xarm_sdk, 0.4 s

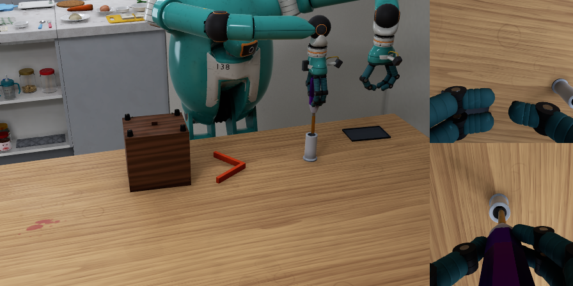R 425 180 973, 3 0 -100, 100 -3 3, 21, tips 0 -19 145, 12 18 146, -12 20 146. L 489 362 1011, 0 0 -100, 9 -100 0, 11, tips 0 15 129, 12 -14 130, -12 -14 130. Base. Camera 1937 -558 1650, -86 23 -45, 26 96 -1
right.set_servo_cartesian([424.8, 179.7, 973.3, 178.1, 0.0, 88.1])
right.set_gripper_position(140)
right.move_thumb(0.0, -19.0, 145.1)
right.move_index(11.5, 18.0, 145.8)
right.move_middle(-11.5, 19.8, 146.1)
left.set_servo_cartesian([488.9, 362.0, 1010.8, 179.8, 0.1, 5.0])
left.set_gripper_position(76)
left.move_thumb(0.0, 14.8, 129.3)
left.move_index(11.5, -13.7, 130.5)
left.move_middle(-11.5, -13.6, 130.5)
base.move(0.0, 0.0, 0.0)

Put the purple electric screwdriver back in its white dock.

right.set_servo_cartesian([423.5, 179.6, 932.4, 178.6, 0.4, 88.1])
right.set_gripper_position(39)
right.move_thumb(0.0, 7.6, 132.4)
right.move_index(11.5, -2.7, 137.7)
right.move_middle(-11.5, -3.2, 137.0)
left.set_servo_cartesian([488.8, 361.8, 1010.9, 179.8, 0.1, 5.0])
left.set_gripper_position(74)
left.move_thumb(0.0, 14.9, 129.3)
left.move_index(11.5, -13.8, 130.4)
left.move_middle(-11.5, -13.7, 130.4)
